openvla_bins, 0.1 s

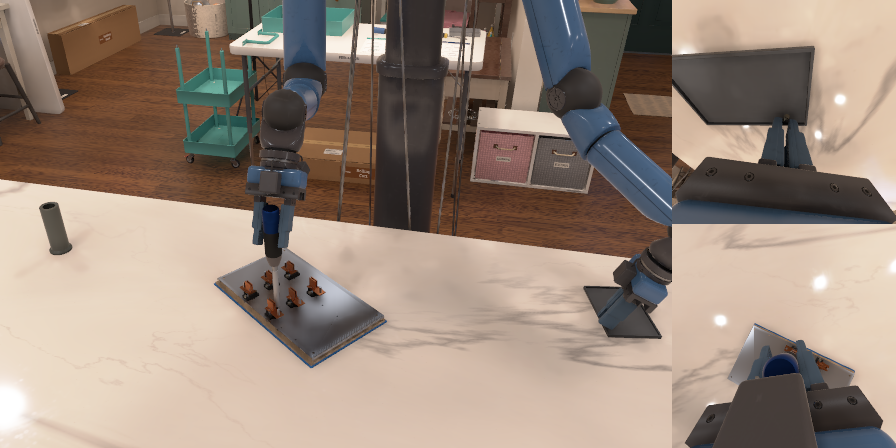R -113 27 1038, -11 99 1, -97 -11 21, 35. L 506 174 1111, -37 73 57, -29 50 -82, 8. Camera 747, 0 -85 -52

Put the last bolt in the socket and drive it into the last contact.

128 128 128 128 128 128 1 128 128 129 128 128 128 25
